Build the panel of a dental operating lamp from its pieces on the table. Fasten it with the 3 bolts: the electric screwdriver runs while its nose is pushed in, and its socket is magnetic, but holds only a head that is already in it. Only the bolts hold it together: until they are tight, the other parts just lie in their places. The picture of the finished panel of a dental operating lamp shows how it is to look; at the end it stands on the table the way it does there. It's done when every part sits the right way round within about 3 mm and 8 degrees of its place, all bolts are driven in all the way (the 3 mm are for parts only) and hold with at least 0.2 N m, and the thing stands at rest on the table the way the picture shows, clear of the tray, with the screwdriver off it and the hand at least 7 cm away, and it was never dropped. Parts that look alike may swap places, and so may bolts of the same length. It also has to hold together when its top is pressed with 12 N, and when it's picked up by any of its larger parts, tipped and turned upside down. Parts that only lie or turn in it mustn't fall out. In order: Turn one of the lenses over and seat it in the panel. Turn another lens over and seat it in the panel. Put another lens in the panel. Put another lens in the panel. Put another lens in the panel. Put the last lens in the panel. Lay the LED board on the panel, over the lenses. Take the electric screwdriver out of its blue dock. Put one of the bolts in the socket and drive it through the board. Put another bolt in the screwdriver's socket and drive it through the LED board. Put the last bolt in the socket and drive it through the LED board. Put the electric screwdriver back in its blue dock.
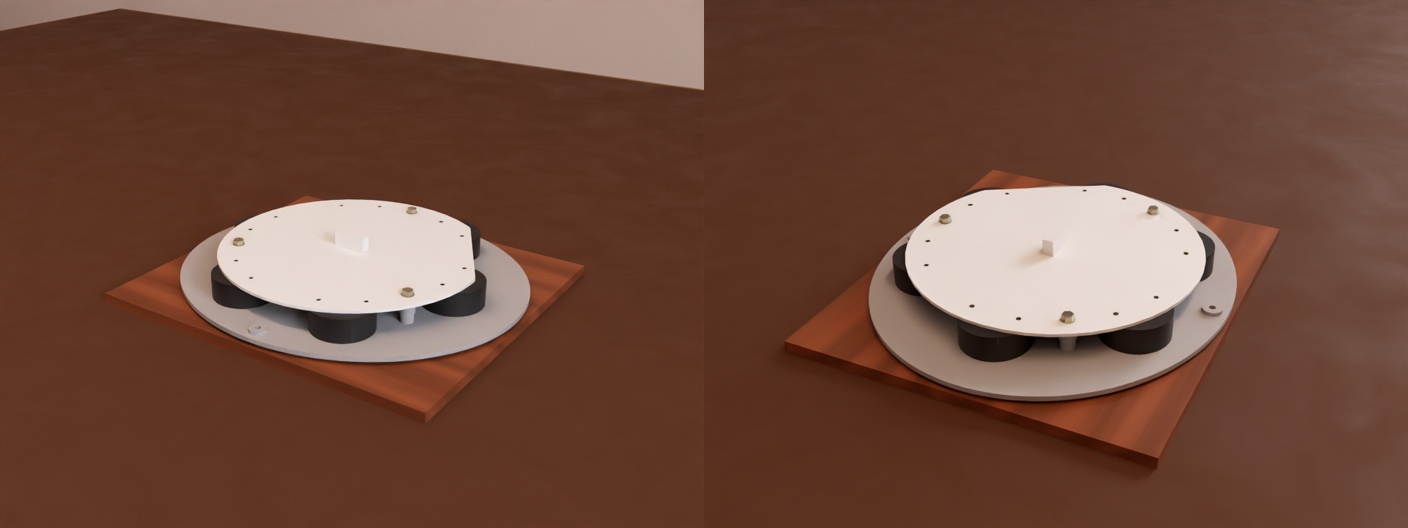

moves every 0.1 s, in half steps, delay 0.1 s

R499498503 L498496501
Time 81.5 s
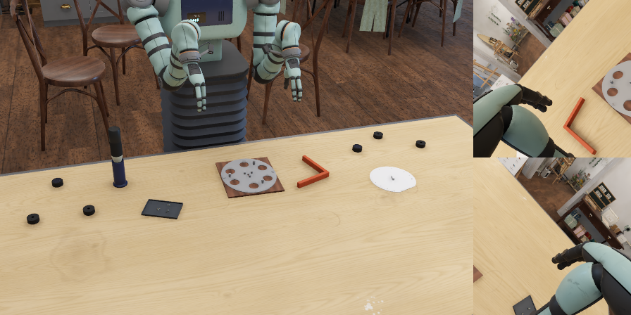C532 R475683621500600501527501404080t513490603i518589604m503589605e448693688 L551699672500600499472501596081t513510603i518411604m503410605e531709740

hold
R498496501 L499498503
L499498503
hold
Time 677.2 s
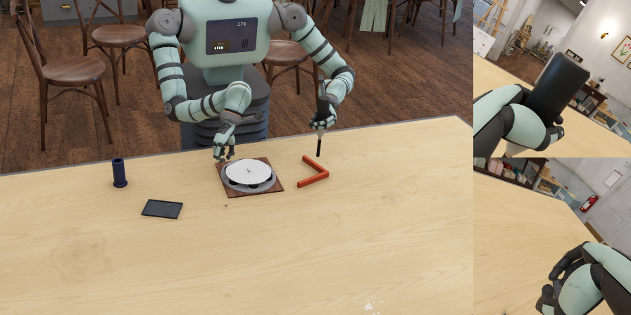C532 R495720598512599487436498423002t515529590i516551592m505537562e454711664 L563702622420519442440494580000t512463602i519451603m505458603e606710735

R496442500501466502500
R496442498503466501500
R497444499503464501500e480474472
R497444499501464502500
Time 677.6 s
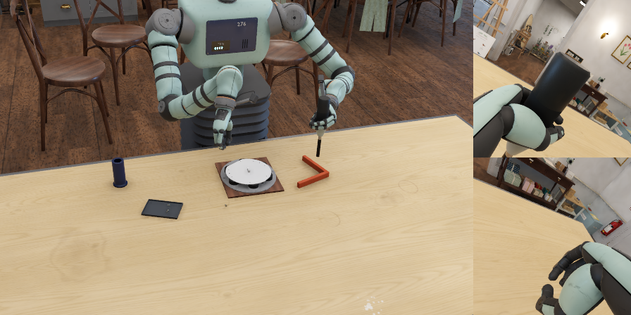C532 R495708597513599492459498409002t515529590i516551592m505537562e450708659 L563702622420519442440494580000t512463602i519451603m505458603e606710735

R497444499501464502500
R498442501501464502500
R497442502502464503500
R499444503503464501500
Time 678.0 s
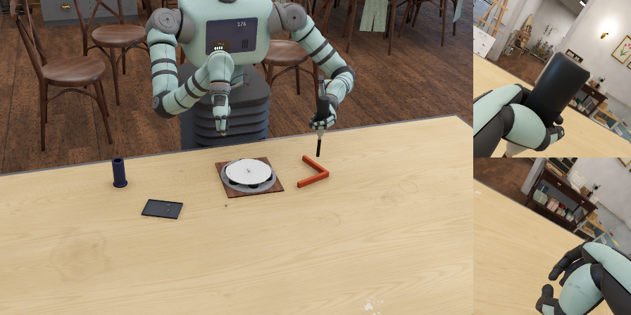C532 R495696597513599497486498401002t515529590i516551592m505537562e447702654 L563702622421519442440494580000t512463602i519451603m505458603e606710735

R497452499503466501500
R496462498501466502500
R498484497498464501500 Lt500491497
R497508495498466501500
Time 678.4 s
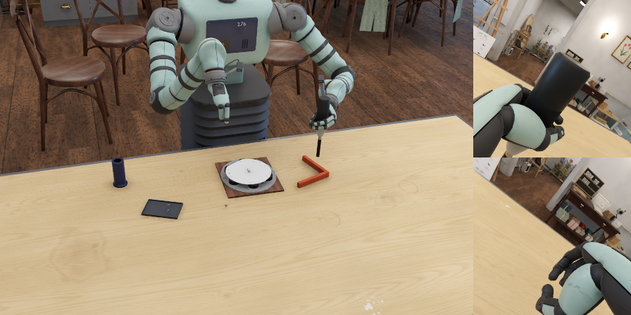C532 R495687596511599501517499401002t515529590i516551592m505537562e444696649 L563702622421519442440494580000t512463602i519451603m505458603e606710735

R496528498498466501500
R498542501498466501500 Lt500490496i500502500
R499550503498464501500
R498550504498464501500
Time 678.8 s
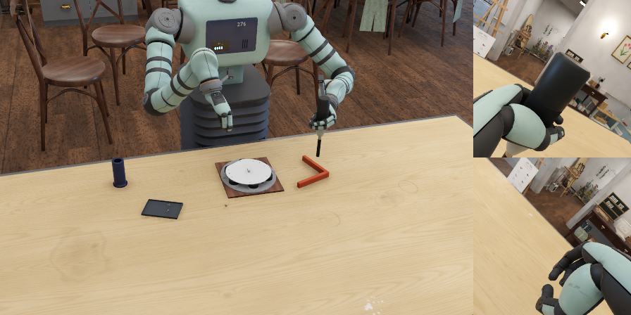C532 R495695595509600503539499408002t515529590i516551592m505537562e439699651 L563702622421519442440494580000t512463603i520451603m505458603e606710735

R497548502498466501500
R496548500498466501500 Lt500491497i499503499
R498550501497466499500
R501550502497466499500
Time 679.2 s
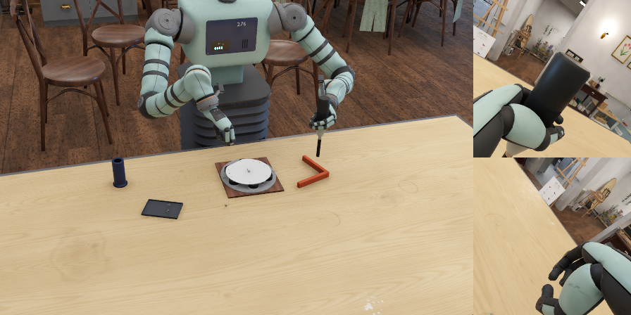C532 R495707595507600504563498422002t515529590i516551592m505537562e434703655 L563702622421519442440494580000t512463602i519450603m505458603e606710735

R499550503498464501500
R498548501498464501500 Lt500490496
R497548502498466501500
R497548502497466502500
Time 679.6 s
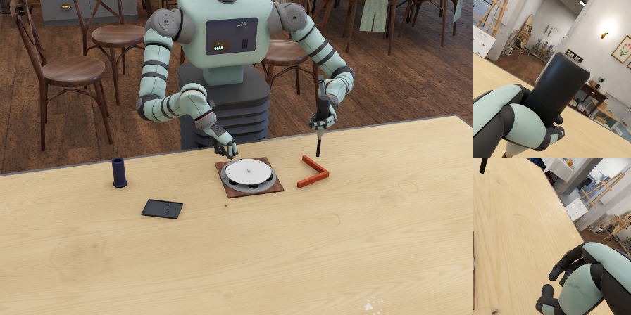C532 R496719595505600504581498442002t515529590i516551592m505537562e432706657 L563702622421519442440494580000t512463603i519451603m505458603e606710735

R497548502497466502500
R499548503498466501500 Lt500491497
R500546504498464501500
R500546504497464499500
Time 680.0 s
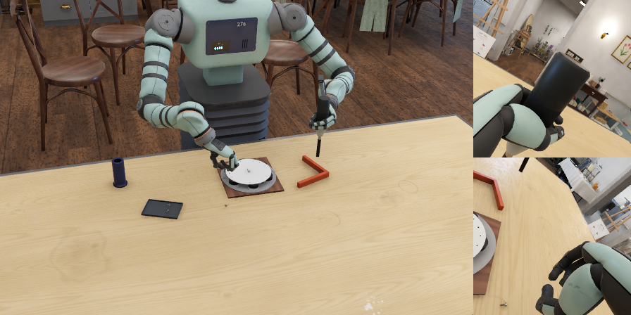C532 R496730595503600504594499466002t515529590i516551592m505537562e433707658 L563702622421519442440494580000t512463602i519451603m505458603e606710735

R499548503497466499500
R498548504497466502500 Lt500490496
R499548503497466502500
R500550500497466502500
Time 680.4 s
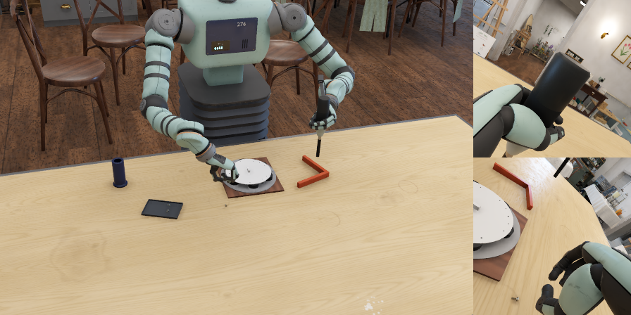C532 R496742596502600502600499492002t515529590i516551592m505537562e436707658 L563702622421519442440494580000t512463603i519451603m505458603e606710735

R498546501497468502500
R498538504497470502500 Lt500491497
R498528504498478501500
R497518502498486501500
